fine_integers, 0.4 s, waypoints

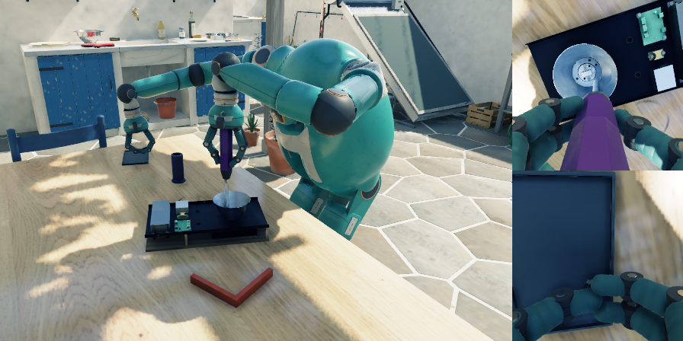R 495 -452 24, -13 8 -99, -95 28 15, 0, tips 0 -5 129, 12 3 130, -12 4 130. L 443 144 195, 3 2 -100, 76 -66 1, 23, tips 0 20 145, 12 -20 146, -12 -19 146. Base. Camera 892 1031 590, -48 -78 -39, -86 52 1
49511,-45176,2419,18406,-24614,-2171,0,0,-530,12909,1151,346,13041,-1151,381,12963,44255,14422,19513,-28551,-13032,-571,2267,0,2026,14520,1152,-1985,14580,-1152,-1918,14584,0,0,0

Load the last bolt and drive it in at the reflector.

50254,-41450,5817,13834,-27749,-4043,0,0,-264,12760,1152,71,12896,-1152,280,12856,45427,13081,25188,-28664,-13104,-353,757,0,629,14017,1152,-806,14189,-1151,-838,14199,-9,0,0
